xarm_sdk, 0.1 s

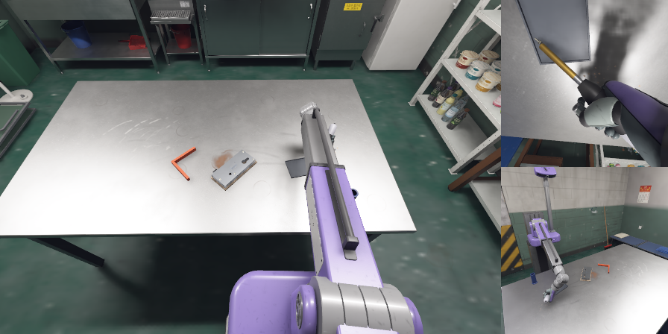R 722 -218 54, -46 -86 -23, 27 11 -96, 0, tips 37 65 102, 19 31 74, 5 29 74, -8 26 69, -20 27 69. Base. Head 1 55. Camera 30 172 894, 57 1 -82, 2 -100 0
arm.set_servo_cartesian([722.4, -218.0, 54.5, -103.4, 10.2, 149.4])
arm.set_gripper_position(0)
arm.move_thumb(36.8, 65.1, 102.2)
arm.move_index(19.0, 31.5, 73.5)
arm.move_middle(5.5, 28.6, 74.3)
arm.move_ring(-8.3, 26.0, 68.6)
arm.move_little(-20.1, 27.2, 68.8)
base.move(0.0, 0.0, 0.0)
head.move(1.0, 55.0)

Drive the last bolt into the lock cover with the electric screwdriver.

arm.set_servo_cartesian([722.2, -218.7, 47.5, -103.9, 10.2, 149.4])
arm.move_thumb(34.9, 69.4, 99.2)
arm.move_index(19.5, 30.4, 63.5)
arm.move_middle(5.5, 28.5, 74.2)
arm.move_ring(-8.3, 28.4, 52.0)
arm.move_little(-18.0, 27.3, 52.7)
head.move(0.9, 55.0)
